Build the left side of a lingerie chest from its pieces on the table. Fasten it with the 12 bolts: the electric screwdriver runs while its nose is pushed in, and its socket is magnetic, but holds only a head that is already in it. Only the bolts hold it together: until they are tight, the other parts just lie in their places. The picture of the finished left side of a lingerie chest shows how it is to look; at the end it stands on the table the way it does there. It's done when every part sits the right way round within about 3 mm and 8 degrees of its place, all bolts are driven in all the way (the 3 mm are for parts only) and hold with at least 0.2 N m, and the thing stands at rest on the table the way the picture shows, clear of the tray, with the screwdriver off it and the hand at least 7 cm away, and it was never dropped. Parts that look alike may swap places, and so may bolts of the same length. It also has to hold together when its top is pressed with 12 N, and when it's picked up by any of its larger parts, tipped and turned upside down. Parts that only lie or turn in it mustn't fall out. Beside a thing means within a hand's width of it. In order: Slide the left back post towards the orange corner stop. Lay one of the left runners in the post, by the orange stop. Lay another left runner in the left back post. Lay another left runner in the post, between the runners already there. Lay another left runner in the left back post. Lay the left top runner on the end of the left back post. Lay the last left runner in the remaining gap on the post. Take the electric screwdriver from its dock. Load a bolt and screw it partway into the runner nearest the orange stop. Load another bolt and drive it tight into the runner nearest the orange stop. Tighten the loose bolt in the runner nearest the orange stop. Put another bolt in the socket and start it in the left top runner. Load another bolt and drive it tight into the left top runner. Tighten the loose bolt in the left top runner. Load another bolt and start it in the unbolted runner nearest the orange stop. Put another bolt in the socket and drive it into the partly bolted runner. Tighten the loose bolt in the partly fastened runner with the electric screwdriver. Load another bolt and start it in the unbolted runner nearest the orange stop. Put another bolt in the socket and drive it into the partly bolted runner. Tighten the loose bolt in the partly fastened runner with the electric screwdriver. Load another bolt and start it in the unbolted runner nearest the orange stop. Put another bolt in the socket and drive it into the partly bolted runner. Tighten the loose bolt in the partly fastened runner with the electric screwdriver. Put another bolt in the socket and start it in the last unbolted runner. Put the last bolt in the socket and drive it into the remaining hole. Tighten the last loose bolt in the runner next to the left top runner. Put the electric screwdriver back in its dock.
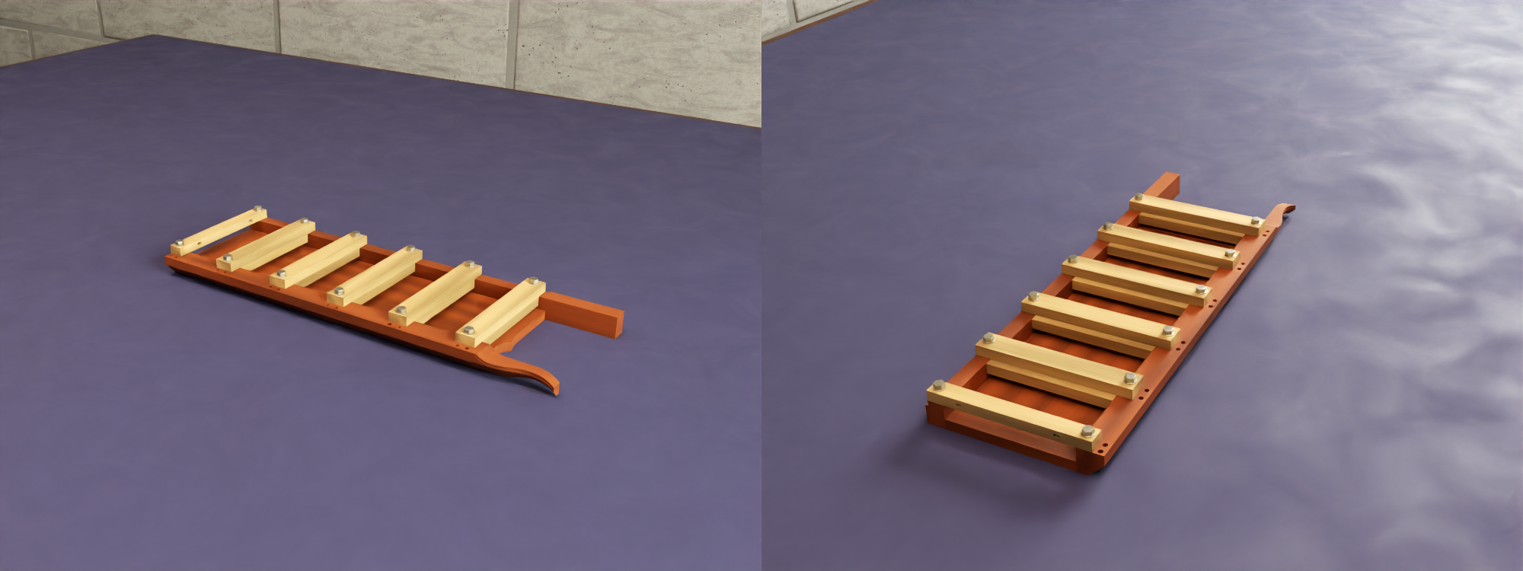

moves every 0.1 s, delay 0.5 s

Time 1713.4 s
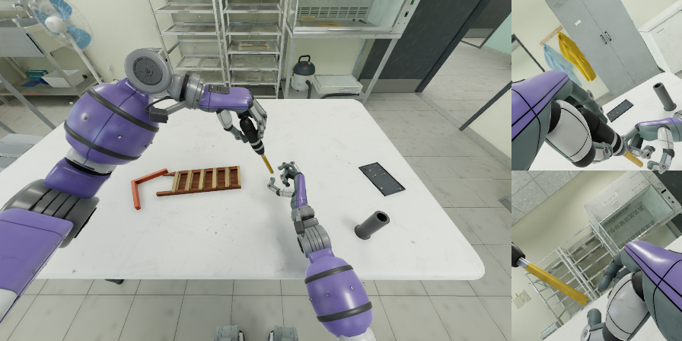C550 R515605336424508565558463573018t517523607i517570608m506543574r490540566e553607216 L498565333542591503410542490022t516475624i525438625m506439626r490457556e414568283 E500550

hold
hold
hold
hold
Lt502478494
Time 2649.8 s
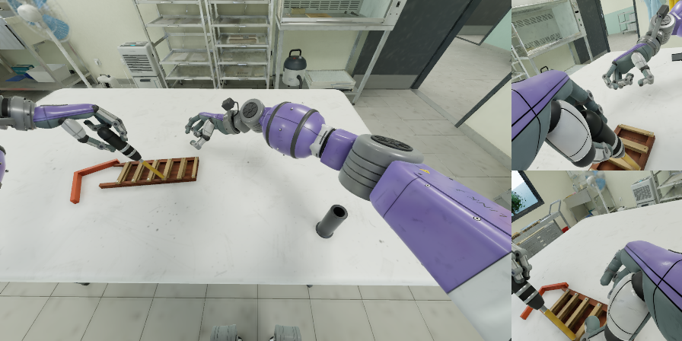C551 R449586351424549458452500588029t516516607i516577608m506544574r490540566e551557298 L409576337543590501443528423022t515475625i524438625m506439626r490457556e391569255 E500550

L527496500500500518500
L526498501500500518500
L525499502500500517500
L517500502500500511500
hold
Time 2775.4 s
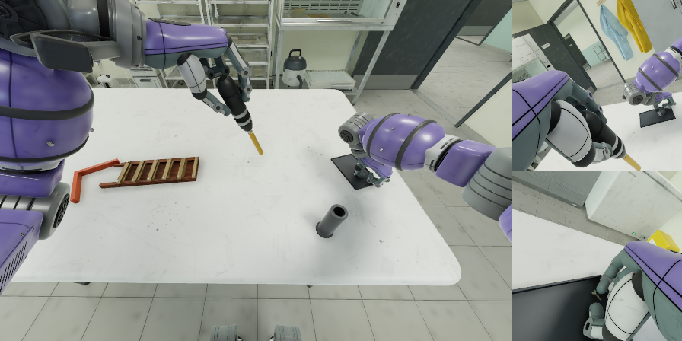C551 R599617336504600499587496451007t517532606i518563608m507544574r490540566e597546282 L494533319539590518426542447022t515475624i524438625m506439626r490457556e412557282 E500550

hold
Rt501501501i500499500
R501504500t500504501i500495501
R501501500
hold
Rt500502500i501494500
R499499500i501494500
Rt500502500
R500503500t500502500i500495499
R499504499t500503500i500497499
R499501499
R499502500t500499500
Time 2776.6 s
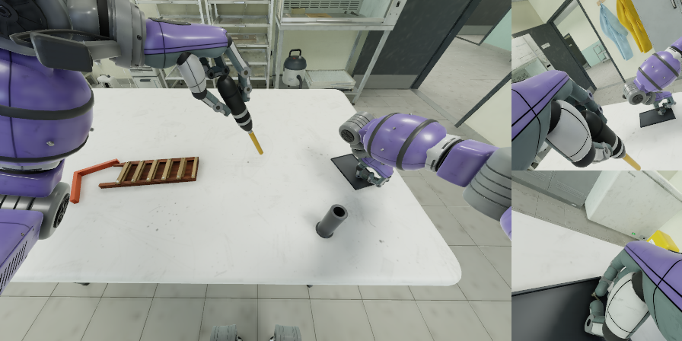C551 R600616336504600498587496451000t517536607i518557608m507544574r490540566e597546282 L494533319539590518426542447022t515475624i524438625m506439626r490457556e412557282 E500550

Rt500501498i500497498m500500499r500500499
Rt501504497i501495497m500500497r500500497
hold
Rm500500497r500500497
R499500500m500500497r500500497
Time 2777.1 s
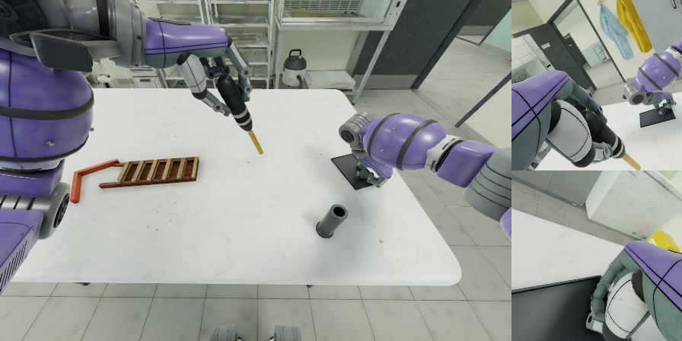C551 R599616336503600499587496451000t517538607i519552608m507544574r490540566e597546282 L494533319539590518426542447022t515475624i524438625m506439626r490457556e412557282 E500550

Rm500500497
R500498500m500500497r500500497
R500495499m500500497r500501497
R500491499t500503499i501496498m500500497
R500490500m500500497r500501498
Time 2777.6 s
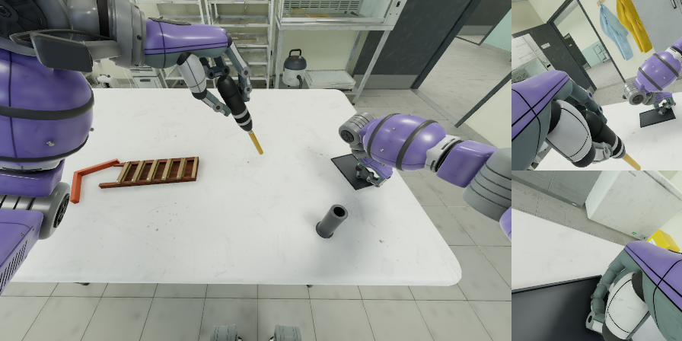C551 R599617336503600499587496451000t518538605i519551607m507544570r490541562e597546282 L494533319539590518426542447022t515475624i524438625m506439626r490457556e412557282 E500550

R501493500t500504499i501495498m500501498r500501498
Rt500505498m500501498
Rr500501499
Ri501495497
hold
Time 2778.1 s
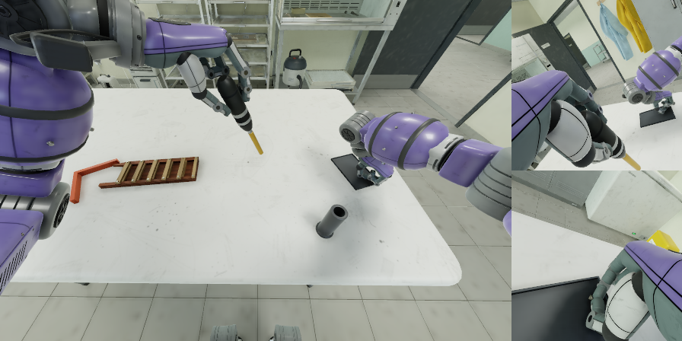C551 R599615335503600498587496451000t518539605i519551607m507544566r490541558e598546281 L494533319539590518426542447022t515475624i524438625m506439626r490457556e412557281 E500550

Rt500504498m500500499 Lm499512495
Ri500496497
Rt500503499i499497498m500500501r500500501
Rt500502499m500500502 Lm500511495
Ri500498498m500499503r500499502
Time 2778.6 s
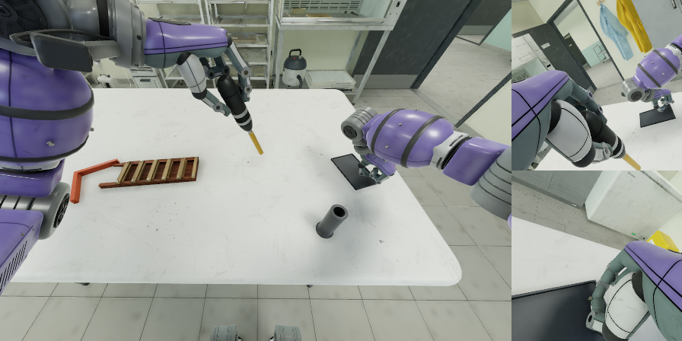C551 R599613335503600498587496451000t518539606i520551608m507545563r490543556e598545281 L494533319539590518426542447022t515475624i524438625m506439626r490457556e412557281 E500550

Rm500499503r500499503
Rt501501500m500499503
Rm499500503r500499502
Rr500499502
Rm500500502
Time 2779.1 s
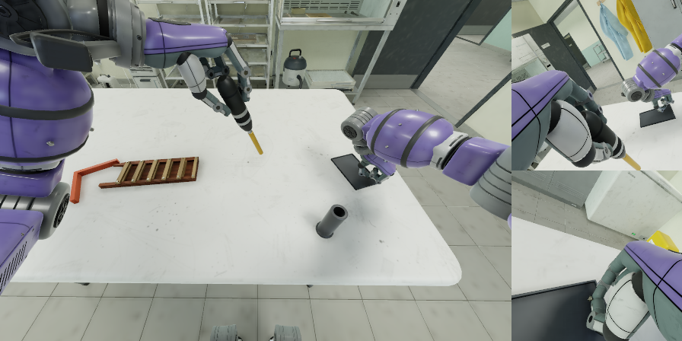C551 R599613335503600498587496451000t517538606i519551608m507545564r490543557e598545281 L494533319539590518426542447022t516475624i524438625m506439626r490457556e412557281 E500550

hold
hold
Rm500500501
Rr500500501
hold
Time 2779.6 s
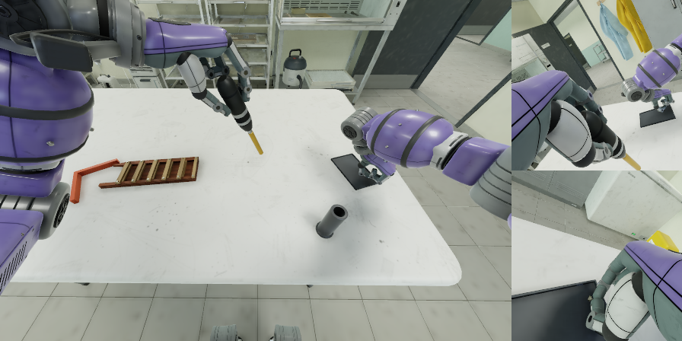C551 R599613335503600498587496451000t518538606i519551608m506544568r490541561e598545281 L494533319539590518426542447022t516475624i524438625m506439626r490457556e412557281 E500550

hold
Lt501477494
hold
hold
hold
Lt501477493
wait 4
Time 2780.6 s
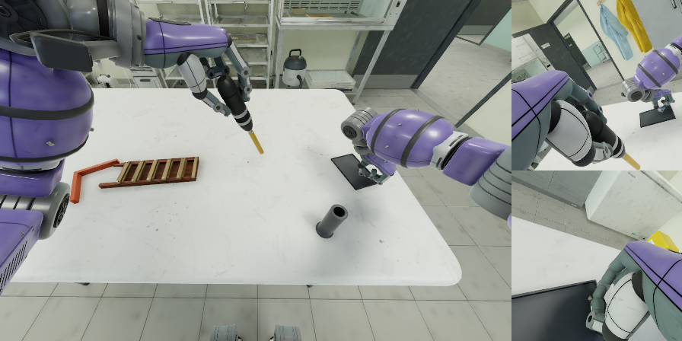C551 R599613335503600498587496451000t518538606i519551608m507543569r490541562e598545281 L494533319539590518426542447021t515475625i524438625m506439626r490457556e412557281 E500550

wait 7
Lt500478493
hold
hold
hold
hold
hold
hold
Lt502478494
hold
hold
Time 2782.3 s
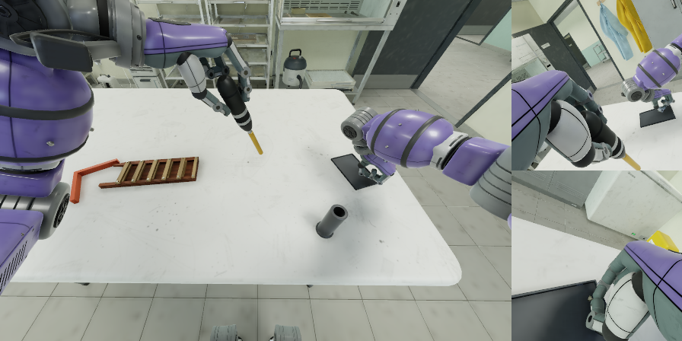C551 R599613335503600498587496451000t518538606i519551608m507543569r490541562e598545281 L494533319539590518426542447022t515475624i524438625m506439626r490457556e412557281 E500550

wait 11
R500499500
R499495499501499500500e503494499 L500494500
R499489499502497501500 L500486500
R498484498504493502500 L500480499
R496483498506490503500 L500479499
R492483498508487504500t500501500 L500480499
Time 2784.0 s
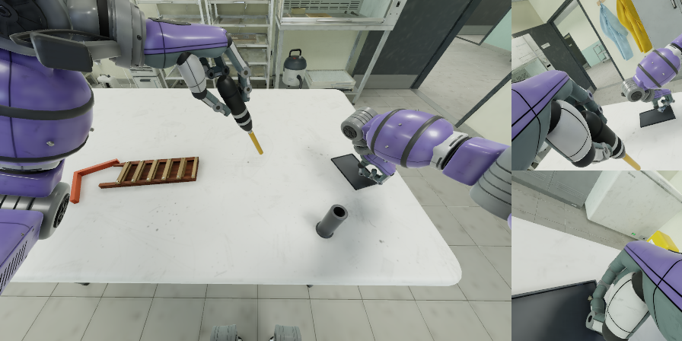C551 R599613335503600498587496451000t518538606i519551608m507543569r490541562e598545281 L494533319539590518426542447022t515475624i524438625m506439626r490457556e412557281 E500550

R488484498509486504500 L499483500
R485484498509486504500 L499489500
R483485498509486504500
R482485497508486505500
R481486496508485505500
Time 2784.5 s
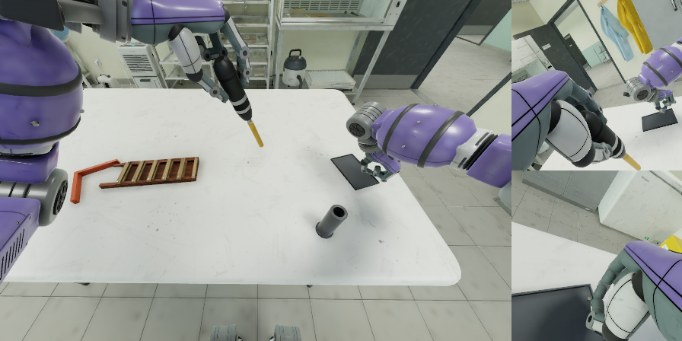C551 R595612337500600506592502462000t518538606i519551608m507543569r490541562e601547280 L491532320539590519427542446022t515475624i524438625m506439626r490457556e411558284 E500550

R480486496509485505500
R480487496509486504500e511493486 L500499499
R480487496509486504500
R479487496509485504500 L500499500
R478488496509485505500 Lm500512494
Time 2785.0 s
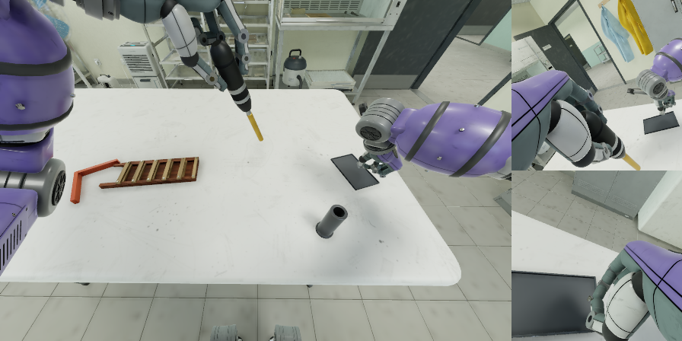C551 R585604336488597521599514491000t518538606i519551608m507543569r490541562e611543270 L491528320539590518427542446022t515475624i524438625m506439626r490457556e411554286 E500550

R477489495509486505500
R477489495509486504500 Lt502477493
R476489495509485504500
R476489496509485505500 Li499508497
R475490497509485505500
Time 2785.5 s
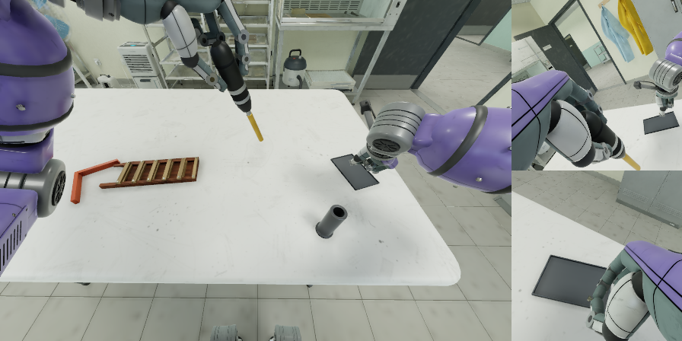C551 R574597335474591532596520520000t518538606i519551608m507543569r490541562e616541263 L491528320539590519427542446022t515475624i524438625m506439626r490457556e411555286 E500550

R475490497509485504500e504497493 Li498508498
R475491497509485504500 Li498508498
R475491497509486505500
R476491498509486505500
R476490498509485505500
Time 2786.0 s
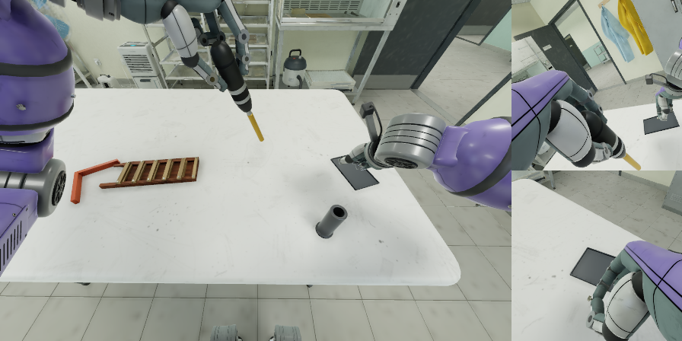C551 R561591333458583537585522547000t518538606i519551608m507543569r490541562e619540258 L491528320539590519427542446022t515475624i524438625m507439626r490457556e411554286 E500550

R476490497509485504500
R476490497509485504500
R476490497509486505500
R476490497509485505500
R476491498509486504500
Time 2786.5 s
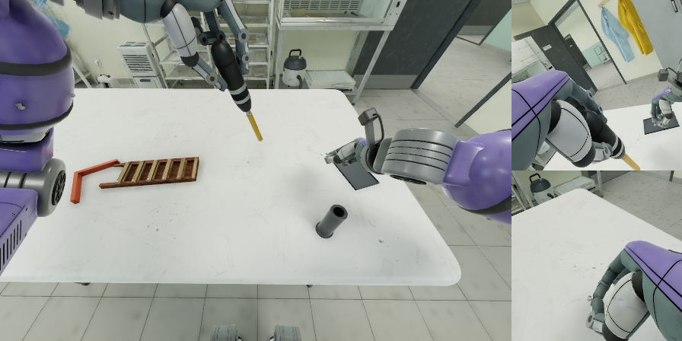C551 R547586332443573536568518571000t518538606i519551608m507543569r490541562e620540255 L491528320539590519427542446022t515475624i524438625m507439626r490457556e411554287 E500550

R475491498509485504500e499501503
R474492497509485505500
R475491498509485505500
R475492499509486505500
R475493500510485504500
